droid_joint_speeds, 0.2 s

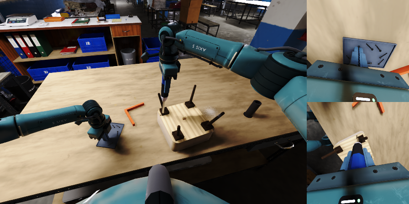R joints 92 10 -85 63 -90 95 -47, 554 -34 258, 0 1 -100, 99 17 1, 31. L joints 61 49 -88 94 -111 72 125, 446 255 15, 0 0 -100, 98 -21 0, 2. Torso joints 411. Base. Head 2 43. Camera 111 3 584, 73 3 -68, 4 -100 0

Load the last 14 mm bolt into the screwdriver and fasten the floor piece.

[0.00, 0.00, 0.00, 0.00, 0.00, 0.00, 0.00, 1.00, 0.00, 0.00, 0.00, 0.00, 0.00, 0.00, 0.00, 0.97, 0.000, 0.000, 0.000, 0.00, 0.00, 0.00]
